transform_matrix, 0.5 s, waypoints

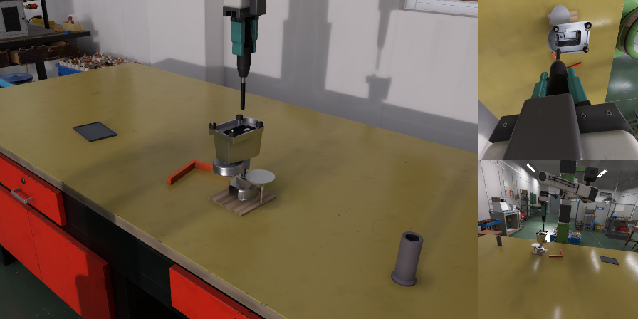R 671 -132 1131, 0 0 -100, -100 -5 0, 33. Base. Camera -114 -842 1346, 67 61 -43, 68 -73 2
matrix: 0.054 -0.999 0.000 0.671 -0.999 -0.054 0.003 -0.132 -0.003 0.000 -1.000 1.131; gripper: 0.033
base: 0.000 0.000 0.000

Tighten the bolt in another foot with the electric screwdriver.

matrix: 0.087 -0.996 0.003 0.621 -0.996 -0.087 0.003 -0.129 -0.003 -0.003 -1.000 1.134; gripper: 0.000
